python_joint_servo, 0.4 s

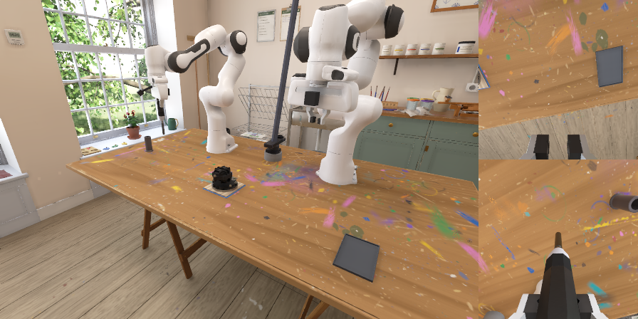R joints -12 -43 -17 160 -12 63 5, 336 -516 1067, 0 1 -100, -41 -91 -1, 30. L joints 8 -29 -5 145 -3 64 -10, 451 345 1111, 0 0 -100, 25 97 0, 16. Camera 1137 532 1252, -77 -52 -37, -56 83 0
right.servo_j([-0.210, -0.748, -0.296, 2.787, -0.213, 1.096, 0.089])
right.gripper.move(0.030)
left.servo_j([0.139, -0.503, -0.091, 2.524, -0.047, 1.117, -0.171])
left.gripper.move(0.016)

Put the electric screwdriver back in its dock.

right.servo_j([-0.321, -0.576, -0.418, 2.644, -0.255, 1.056, 0.070])
right.gripper.move(0.000)
